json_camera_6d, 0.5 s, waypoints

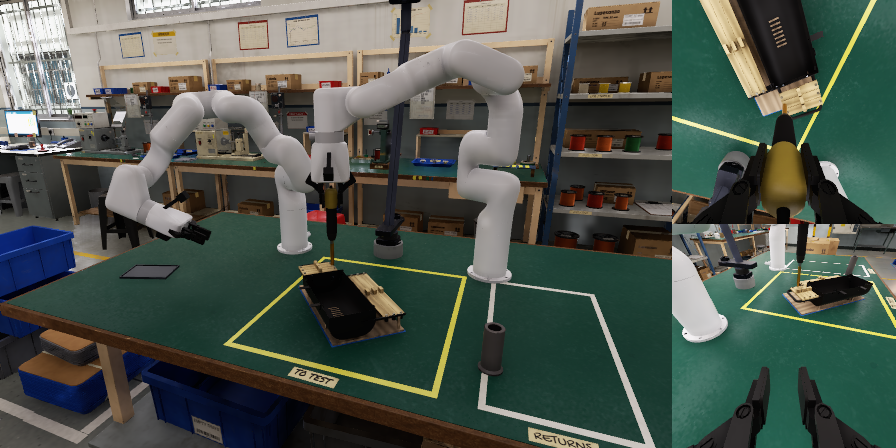R -408 33 1225, 91 41 6, -8 30 -95, 30. L -13 -70 1105, 2 95 30, -100 1 4, 34. Camera 530, -2 -95 -30
{"right": {"position": [-0.408, 0.033, 1.225], "rotation": [0.402, -0.862, -0.307, -0.077, 0.303, -0.950], "gripper": 0.030}, "left": {"position": [-0.013, -0.070, 1.105], "rotation": [-0.035, 0.297, -0.954, -0.999, 0.012, 0.041], "gripper": 0.034}}

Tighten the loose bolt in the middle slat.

{"right": {"position": [-0.408, 0.033, 1.225], "rotation": [0.403, -0.862, -0.308, -0.076, 0.303, -0.950], "gripper": 0.030}, "left": {"position": [-0.013, -0.068, 1.105], "rotation": [-0.036, 0.294, -0.955, -0.999, 0.012, 0.042], "gripper": 0.000}}
